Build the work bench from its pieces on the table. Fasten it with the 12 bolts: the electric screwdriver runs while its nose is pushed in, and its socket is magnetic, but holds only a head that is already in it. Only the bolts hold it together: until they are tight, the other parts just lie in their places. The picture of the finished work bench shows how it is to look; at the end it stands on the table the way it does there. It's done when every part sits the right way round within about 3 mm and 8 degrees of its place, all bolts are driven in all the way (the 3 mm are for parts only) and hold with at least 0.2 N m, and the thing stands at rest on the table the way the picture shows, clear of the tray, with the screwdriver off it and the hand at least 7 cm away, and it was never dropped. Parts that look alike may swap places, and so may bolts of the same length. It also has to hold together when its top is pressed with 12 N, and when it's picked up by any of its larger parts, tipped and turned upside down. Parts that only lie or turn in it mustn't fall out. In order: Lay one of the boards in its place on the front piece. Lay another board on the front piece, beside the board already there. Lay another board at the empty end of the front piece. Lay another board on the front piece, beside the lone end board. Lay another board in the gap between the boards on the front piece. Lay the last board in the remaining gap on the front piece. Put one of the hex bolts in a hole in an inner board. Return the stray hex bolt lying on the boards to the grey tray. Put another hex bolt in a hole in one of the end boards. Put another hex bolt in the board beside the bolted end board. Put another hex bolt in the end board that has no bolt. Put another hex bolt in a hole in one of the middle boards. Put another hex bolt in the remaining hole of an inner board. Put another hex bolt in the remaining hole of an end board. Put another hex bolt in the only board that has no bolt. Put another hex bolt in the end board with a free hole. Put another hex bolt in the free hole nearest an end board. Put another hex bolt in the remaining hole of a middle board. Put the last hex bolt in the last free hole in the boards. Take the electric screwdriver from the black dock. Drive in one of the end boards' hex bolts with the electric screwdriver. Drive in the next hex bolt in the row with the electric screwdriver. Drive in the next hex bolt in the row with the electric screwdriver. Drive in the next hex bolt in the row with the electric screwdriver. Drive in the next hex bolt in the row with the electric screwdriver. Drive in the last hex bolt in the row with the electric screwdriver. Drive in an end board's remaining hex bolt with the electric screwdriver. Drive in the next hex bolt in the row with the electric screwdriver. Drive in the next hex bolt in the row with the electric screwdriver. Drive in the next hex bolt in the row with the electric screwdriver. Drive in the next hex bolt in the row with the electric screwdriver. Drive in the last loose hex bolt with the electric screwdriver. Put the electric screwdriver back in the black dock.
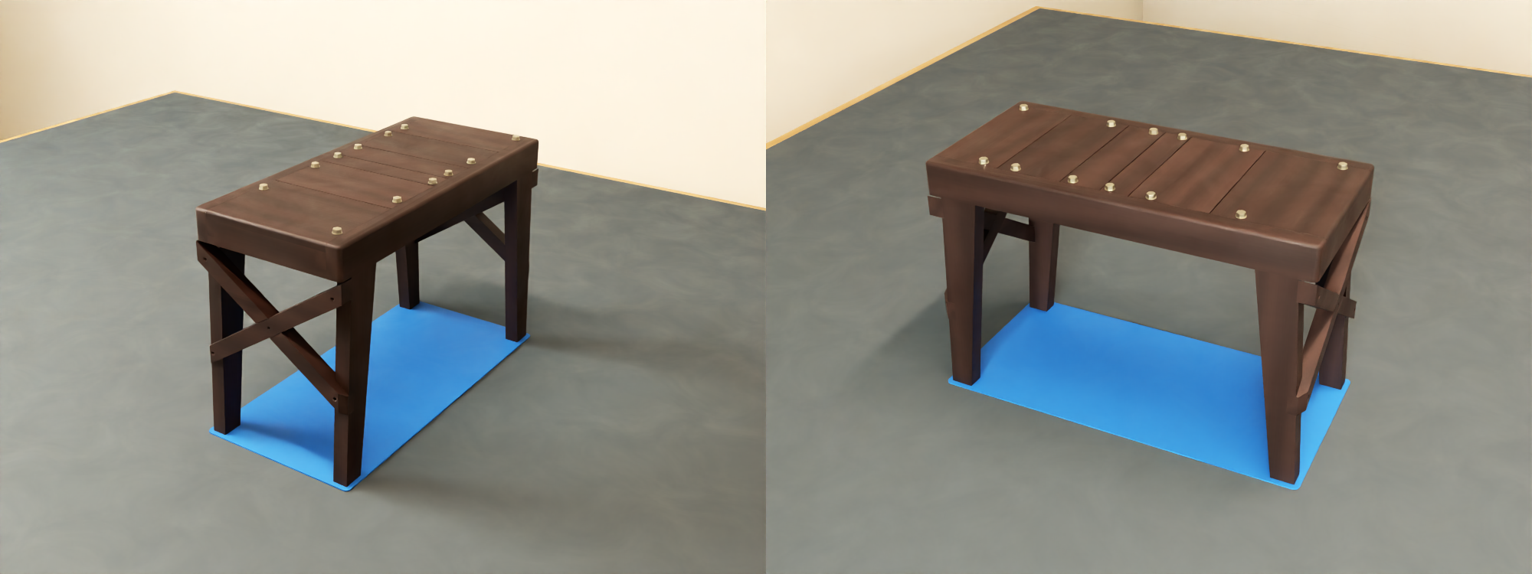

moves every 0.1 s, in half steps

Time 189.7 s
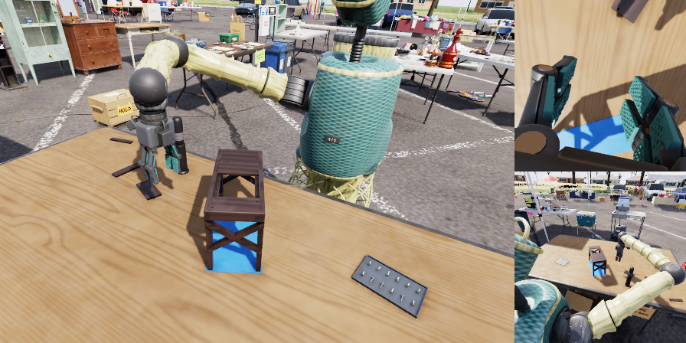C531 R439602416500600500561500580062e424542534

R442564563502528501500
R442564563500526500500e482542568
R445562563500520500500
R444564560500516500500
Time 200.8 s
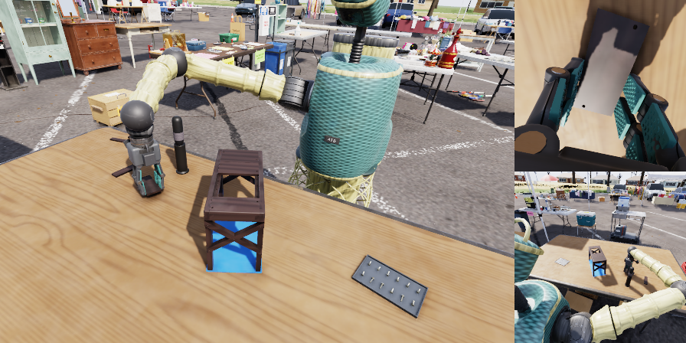C531 R422625434500600500579500562047e418555553

R545428452499534502500
R552424447499548502500
R555422444499558502500
R553422445500564503500e520450441
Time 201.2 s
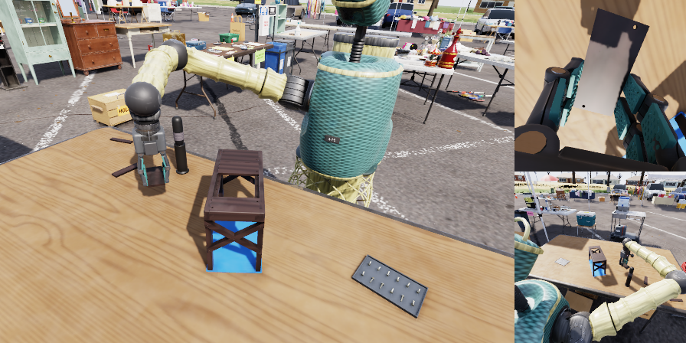C531 R433609423499600500595501532047e421546543

R549422447499568502500
R545428452499572502500
R547430453499572502500e528450451
R547432453499572502500
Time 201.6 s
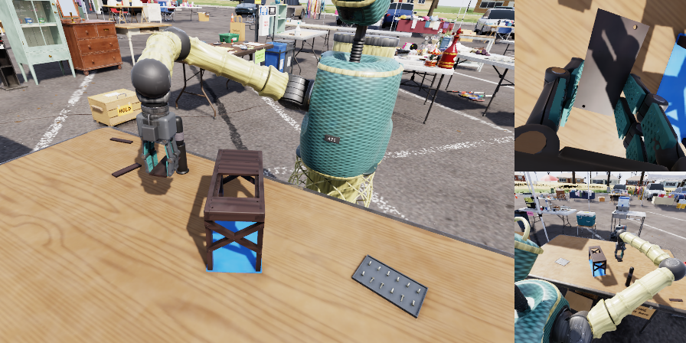C531 R443593412497600500598503479047e427535531

R546436455497572503500
R550438456496572502500e536450454
R557442454496570502500
R566454449496572502500e543454445
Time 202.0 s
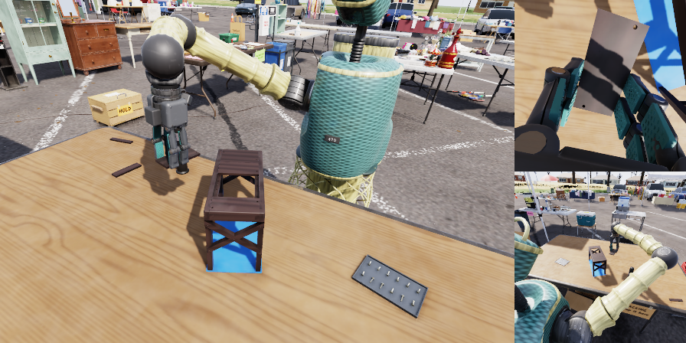C531 R452581404496600500578503437047e435523521

R576464443496572502500
R584480443496568502500e551458436
R591494443496564502500
R592508446496558502500e553472437
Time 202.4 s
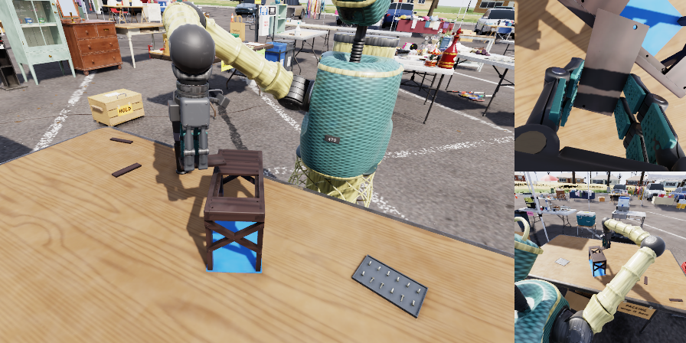C531 R469575392494600500536502407047e447514507

R588514451496548502500
R573518459496534502500e539488450
R558520468497520500500
R535522480498510499500
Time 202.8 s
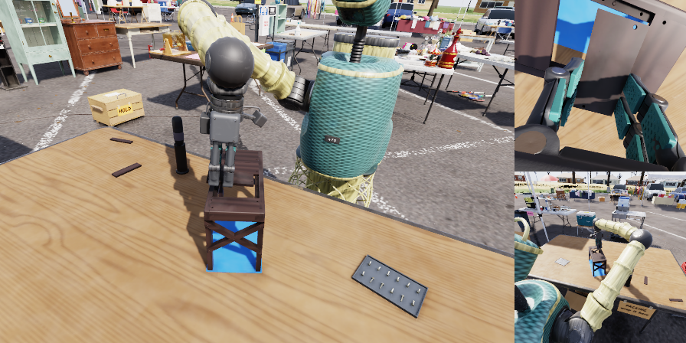C531 R488579381492600500503500400047e456510495

R515520492
R503512500
hold
hold
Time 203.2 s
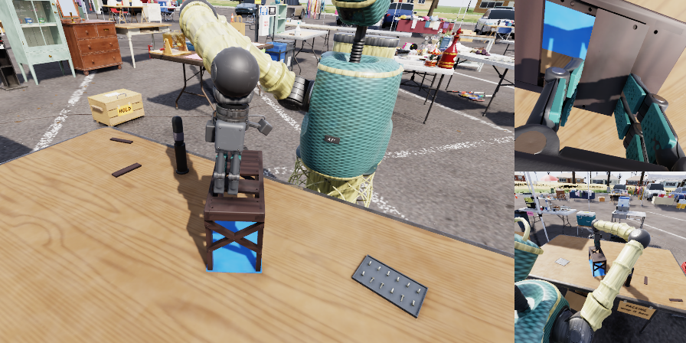C531 R490582380493600500502500400047e457511494

hold
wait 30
R500504500502500501500
R502508501
R502510501502502501500
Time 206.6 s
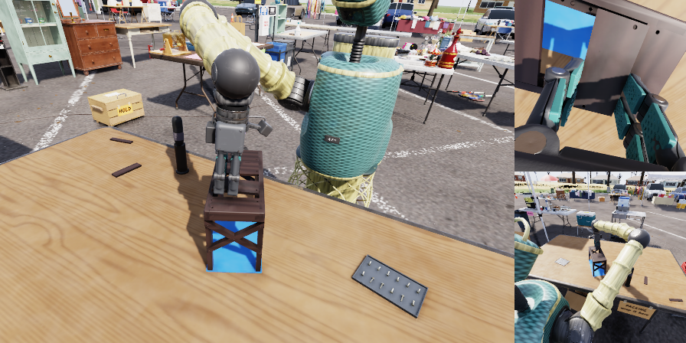C531 R490583380492600501502501400047e457511493

R502510501
R503510500e495508496
hold
R504502498
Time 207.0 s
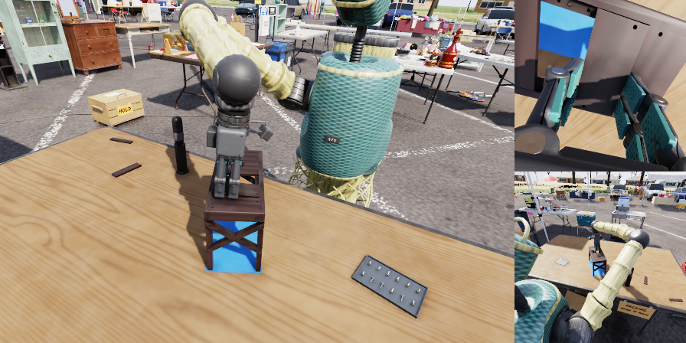C531 R490585380492600501501501400047e457512493

hold
R504500501501500498500
R503500500500500497500
R503502500501500496500
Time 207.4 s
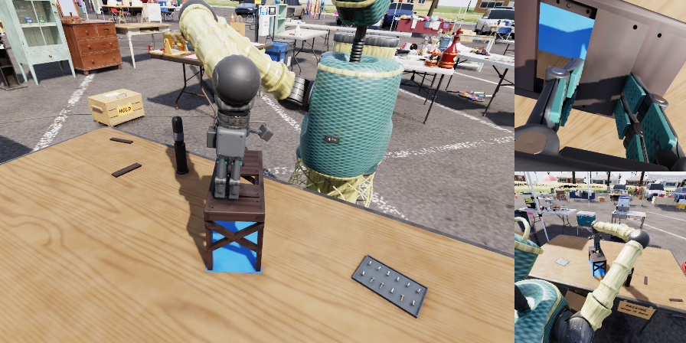C531 R490585380493600501501501400047e456512493

hold
R503500500500500497500
hold
hold
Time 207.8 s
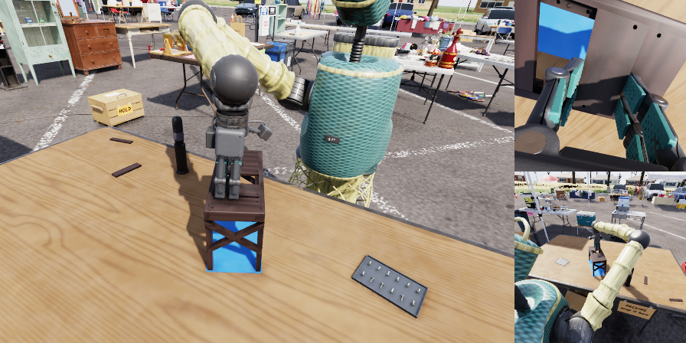C531 R490585380494600501501501400047e456513493

R503500500
hold
hold
R503500500501500498515
R503500500501500498509
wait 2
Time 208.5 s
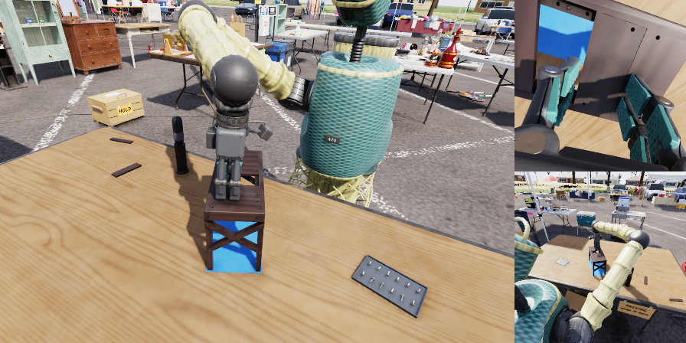C531 R490585380495600501501501400056e456513492

hold
hold
hold
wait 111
R500492500
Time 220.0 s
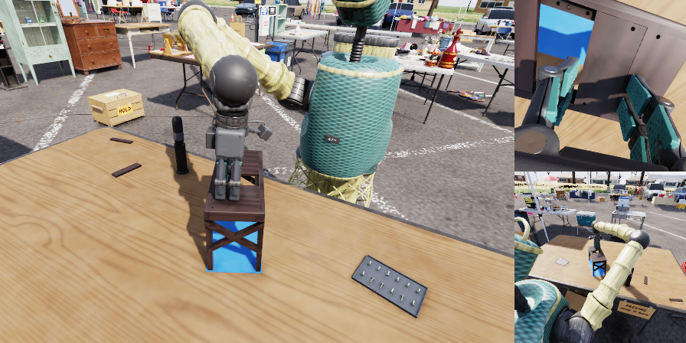C531 R490585380495600501501502400056e456513492

R499484502
R485476511
R468474523500498500488e483498530
R442478538500494500500
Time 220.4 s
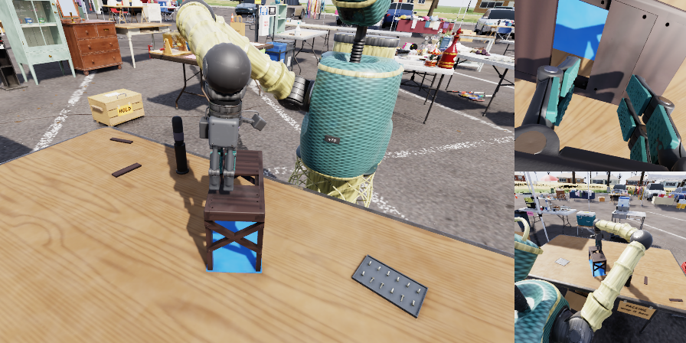C531 R485580383495600501503501400051e454512496

R422488550500490500500e454512561
R413496558500488500500
R409502559501484498500e450522570
R410506561501482498500
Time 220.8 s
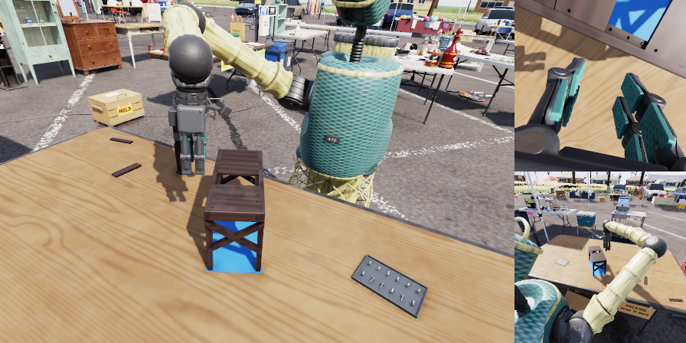C531 R466580395496600501513501401044e444515510

R412510562501480498500e454530571
R415516565503476500500
R415522567503474500500e457538571
R419528566500474500500
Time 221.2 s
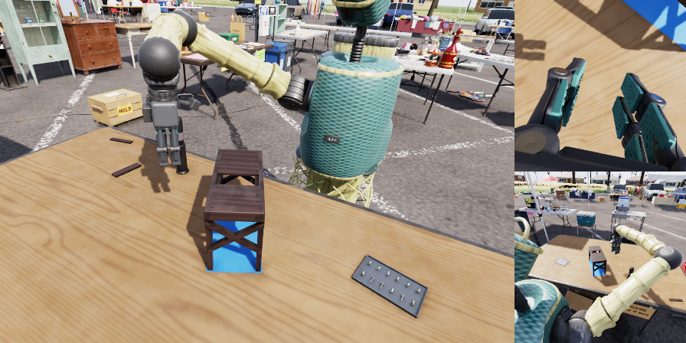C531 R447584409497600501531502405044e434522526

R421534567500474500500e461544572
R424538567501474498500
R426540566501474498500e469548568
R428542568501472498500
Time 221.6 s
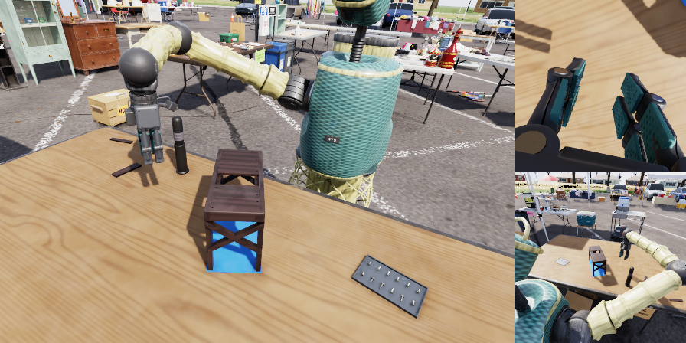C531 R431593424498600500549501413044e426532542

R428544568503472500500
R428546565502474501500e480550564
R429546563500474500500
R426546566501474498500
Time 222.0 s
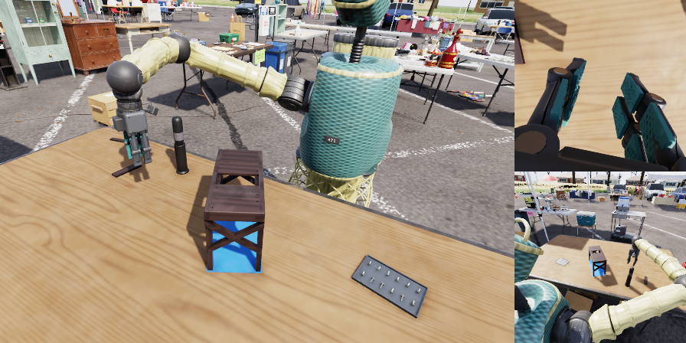C531 R414603438499600500566501425044e422543557

R428544568501476498500
R431544565500480500500e490548559
R431544565500482500500
R432544563500484500500
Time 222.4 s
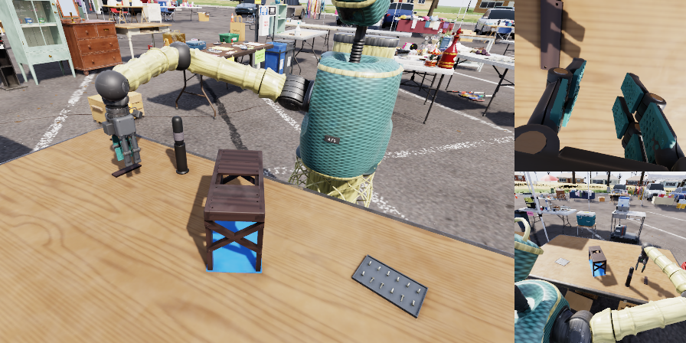C531 R398613453500600500577500436044e420553570

R437540557500486500500
R445538550502488501500
R451538543502492501500
R466540531
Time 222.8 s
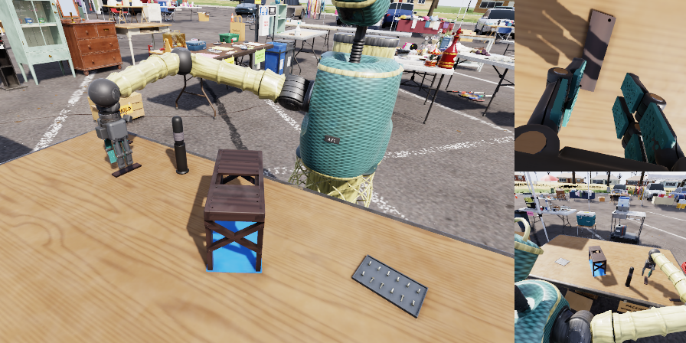C531 R387622463500600500581500442044e419559578

R480540517500498500500e498522512
R492532506
R499522502
R503510500
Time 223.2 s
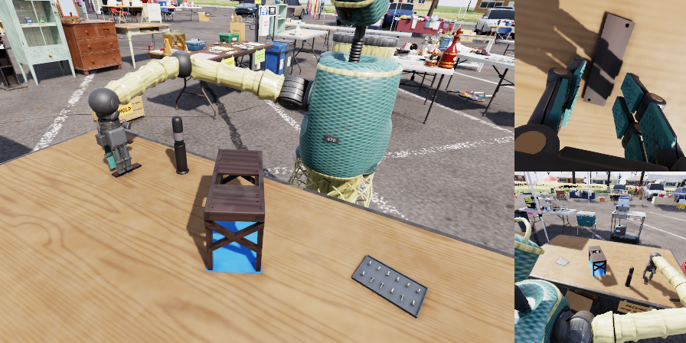C531 R384629465501600500582500443044e419562580

hold
hold
hold
hold
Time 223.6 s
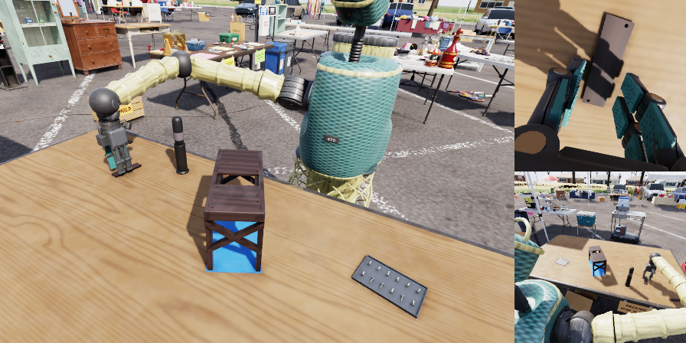C531 R385628465500600500582500442044e419562580

hold
hold
hold
hold
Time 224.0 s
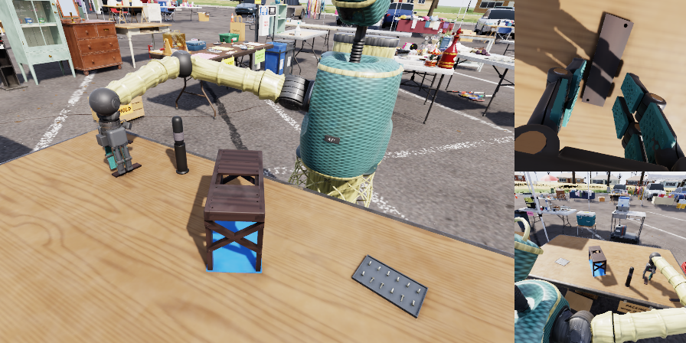C531 R385628465500600500582500443044e419563580

hold
hold
hold
hold
hold
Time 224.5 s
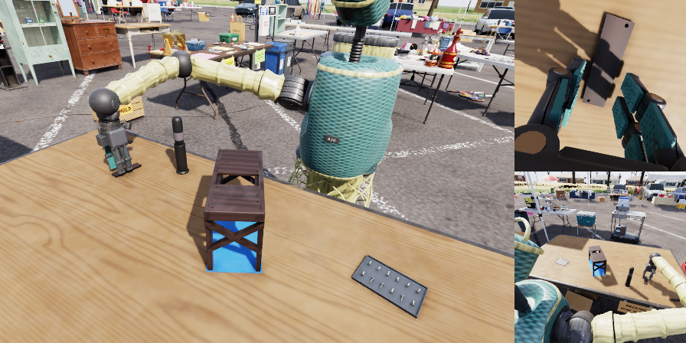C531 R385629465500600500582500442044e419563580

hold
hold
hold
hold
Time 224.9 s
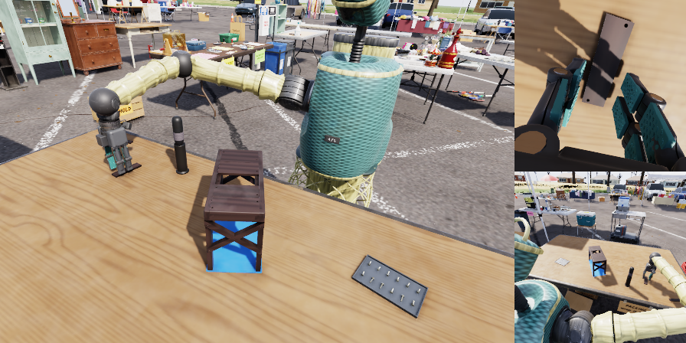C531 R385628465500600500582500442044e419563580

hold
hold
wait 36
R501504498
R500512500
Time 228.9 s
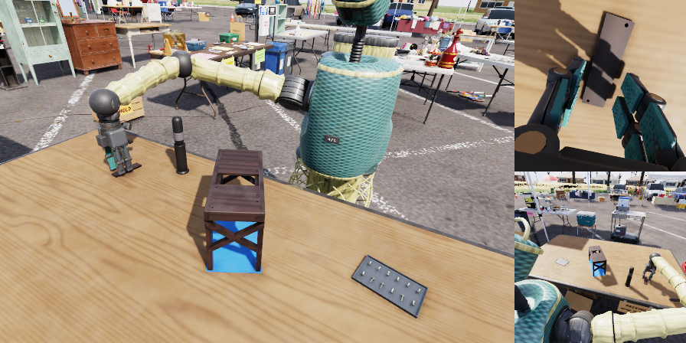C531 R385629465500600500582500443044e419563580

R502516501
R502514501
R501508498
hold
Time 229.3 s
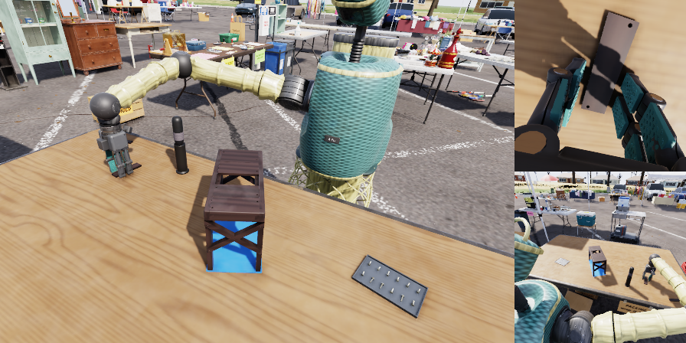C531 R384632465500600500582500443044e419563579

R503498500
R502498501500500500460
R502498501500500500460
R503500500500500500460
